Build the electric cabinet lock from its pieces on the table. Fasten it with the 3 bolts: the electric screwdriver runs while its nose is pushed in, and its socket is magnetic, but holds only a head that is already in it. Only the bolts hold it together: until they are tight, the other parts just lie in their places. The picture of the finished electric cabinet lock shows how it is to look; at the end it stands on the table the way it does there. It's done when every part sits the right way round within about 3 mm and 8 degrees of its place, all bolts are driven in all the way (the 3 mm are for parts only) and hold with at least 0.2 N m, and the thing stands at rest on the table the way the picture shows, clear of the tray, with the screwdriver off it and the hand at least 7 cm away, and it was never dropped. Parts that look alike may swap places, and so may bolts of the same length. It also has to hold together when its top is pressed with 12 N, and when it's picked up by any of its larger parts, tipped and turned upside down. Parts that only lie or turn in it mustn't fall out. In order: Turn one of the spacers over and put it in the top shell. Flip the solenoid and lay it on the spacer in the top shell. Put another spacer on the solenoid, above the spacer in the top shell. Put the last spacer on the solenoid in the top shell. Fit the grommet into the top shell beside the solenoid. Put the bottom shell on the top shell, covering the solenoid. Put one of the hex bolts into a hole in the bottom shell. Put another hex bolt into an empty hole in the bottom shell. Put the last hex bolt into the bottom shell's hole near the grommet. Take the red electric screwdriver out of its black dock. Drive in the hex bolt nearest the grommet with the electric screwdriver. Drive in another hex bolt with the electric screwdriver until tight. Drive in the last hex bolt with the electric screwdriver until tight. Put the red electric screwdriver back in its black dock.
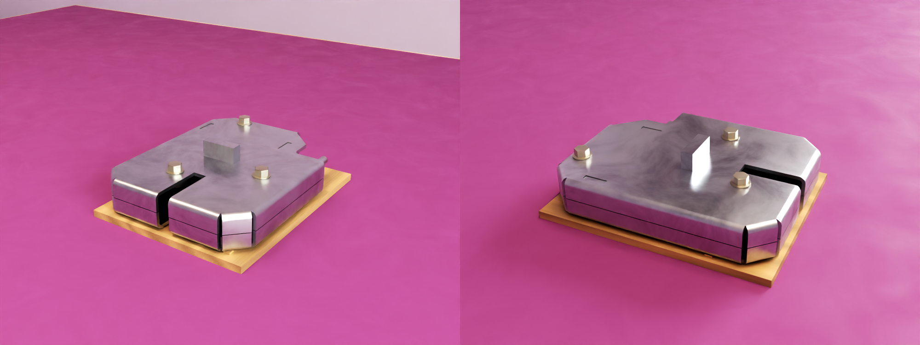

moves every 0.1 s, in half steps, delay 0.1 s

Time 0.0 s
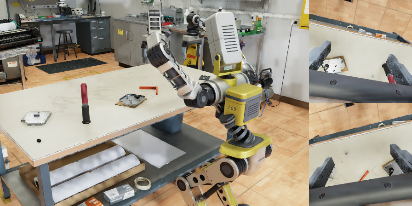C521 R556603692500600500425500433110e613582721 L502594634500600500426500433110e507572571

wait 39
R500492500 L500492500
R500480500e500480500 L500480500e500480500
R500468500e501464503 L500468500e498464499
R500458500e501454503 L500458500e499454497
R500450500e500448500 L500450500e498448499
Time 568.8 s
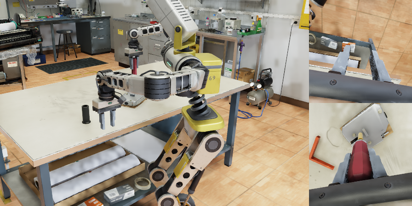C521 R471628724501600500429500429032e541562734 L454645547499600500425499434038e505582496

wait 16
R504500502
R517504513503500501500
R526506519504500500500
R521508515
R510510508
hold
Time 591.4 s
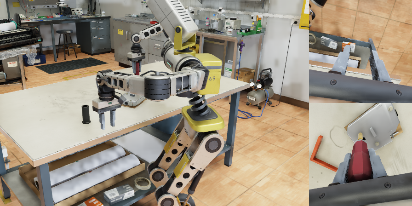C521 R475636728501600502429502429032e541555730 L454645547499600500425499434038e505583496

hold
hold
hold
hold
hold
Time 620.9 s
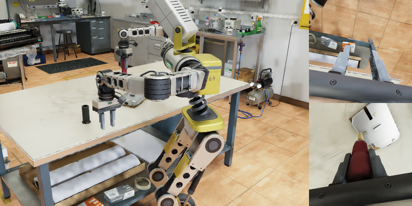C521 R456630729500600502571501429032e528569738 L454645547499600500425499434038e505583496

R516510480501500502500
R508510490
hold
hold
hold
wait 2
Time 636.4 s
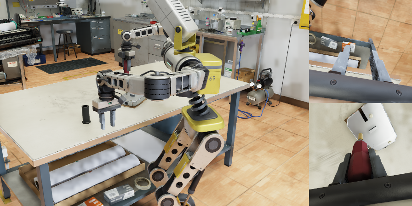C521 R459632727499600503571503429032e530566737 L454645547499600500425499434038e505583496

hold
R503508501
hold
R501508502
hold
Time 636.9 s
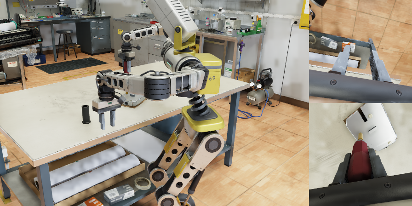C521 R459634727499600502571502429032e530566737 L454645547499600500425499434038e505583496

R500502500
R500504500
R501506502
R501508502
hold
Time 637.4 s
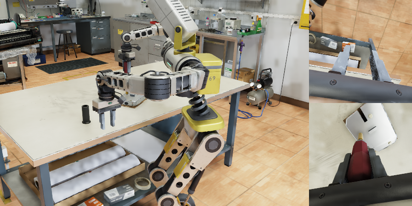C521 R459635727499600502571502429032e530566737 L454645547499600500425499434038e505583496

R500506500
R501508502
R501508502
R501508502
R501510502
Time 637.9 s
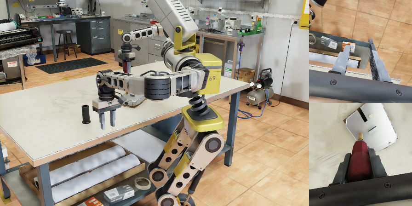C521 R459635727499600502571502429032e530567737 L454645547499600500425499434038e505583496

R500508500
hold
R501508502
R501510502
hold
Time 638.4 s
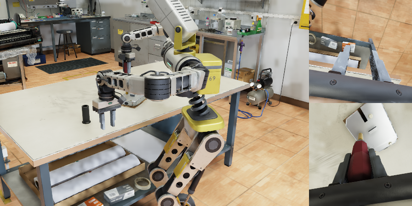C521 R459636727499600502571502429032e529567737 L454645547499600500425499434038e505583496

hold
hold
hold
R501508502
R501510502
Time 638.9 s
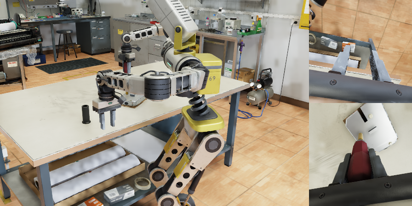C521 R459636727499600502571502429032e529567737 L454645547499600500425499434038e505583496

hold
hold
hold
hold
R500508500
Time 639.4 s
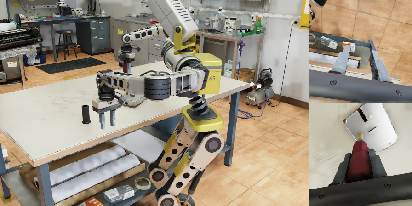C521 R459636727499600502571502429032e529567737 L454645547499600500425499434038e505583496

hold
R501508502
hold
R501508502
hold
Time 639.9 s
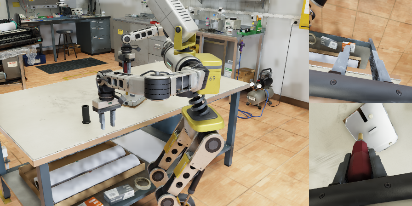C521 R459636727499600502571502429032e529567737 L454645547499600500425499434038e505583496

R501510502
hold
hold
hold
hold
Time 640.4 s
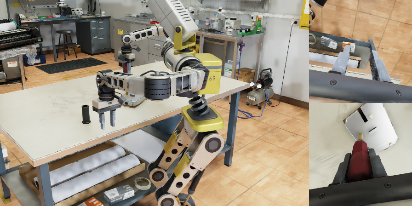C521 R459637727499600502571502429032e529567737 L454645547499600500425499434038e505583496

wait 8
R502506499
R502498499
R502492499
R500484500
R500472500
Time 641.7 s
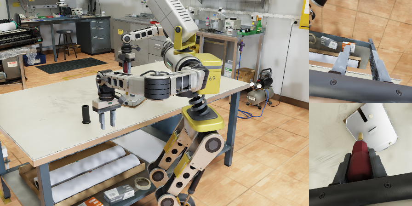C521 R459635727499600502571502429032e529567737 L454645547499600500425499434038e505583496

R499454498
R498446497
R499442498
R501444502
R504450502
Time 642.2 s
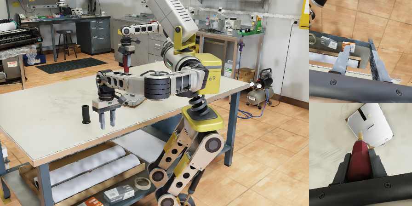C521 R459622727499600502571502429032e530565737 L454645547499600500425499434038e505583496

R503462501
R502480499
R500494500
R500498500
hold
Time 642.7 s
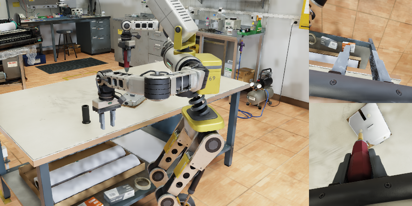C521 R459617727499600502571502429032e531564736 L454645547499600500425499434038e505583496

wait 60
B500500501
R496498498500498500500 L502500496 B500500508
R485498488500496500500 L509500487500496500500 B500500520
R472498473500492500500 L519500474500492500500 B500500534
R463496464500490500500 L528502465500490500500 B500500547
R462496459500490500500e446524502 L531502465500488500500 B500500558
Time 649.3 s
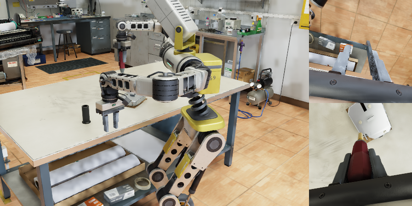C521 R450617719499600502577502436032e520566736 L460645539499600500431499427038e515583492

R466498459500490500500 L530500471500488500500 B500500566
R474498466501490502500e459516496 L527500477500492500500 B500500571
R482498475e476498492 L520498484500494500500 B500500573
R491498484500496500500e491482490 L514500491 B500500571
R498498494500498500500e504476493 L504500499 B500500567
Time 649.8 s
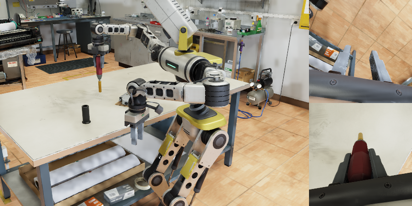C521 R419617676499600502594502467032e473570717 L493645512499600499462499407038e564584487

R504494509498502502500e516476501 L493500506500502500500 B500500559
R509496523498504500500 L483500509500504500500 B500500549
R512498535500506500500 L473500511500508500500 B500500537
R515498543500510500500 L465500514500510500500 B500500524
R518496551500512500500 L459500516500510500500 B500500510
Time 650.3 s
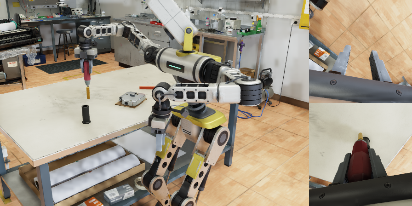C521 R411617656498600501598502483032e464565706 L509646505499600499476499403038e580584491

R518498556500512500500e547488521 L458498517500510500500
R515498546500508500500 L464498515500510500500e460490501
R511498526500506500500e522498509 L478500509
R506496510 L492500502500502500500
hold
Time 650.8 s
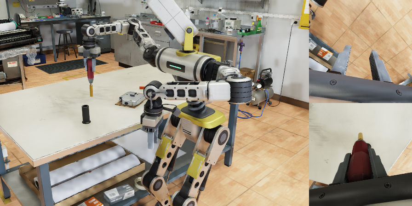C521 R414617666498600501597502475032e472563710 L502645509499600500470499405038e572583491

R500496502 L498498500
hold
hold
hold
hold
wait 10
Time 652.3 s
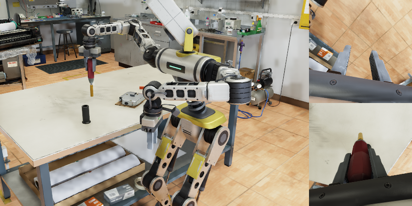C521 R415617666498600501597502475032e472563710 L501645509500600500470500405038e571583491

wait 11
R500496496500490500500
R500496492500474500500
R498496486500456500500
R497498480500442500500
R497498478500436500500
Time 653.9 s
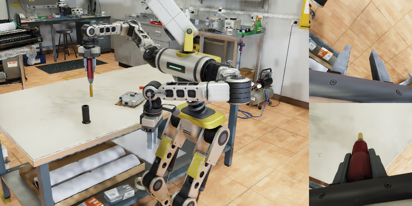C521 R414617663498600501600502506032e469566710 L501645509500600500470500405038e571583491

R497496478500434498500
R497494478500434498500
R497496478500434500500
R497496478500432500500
R497496480500432500500
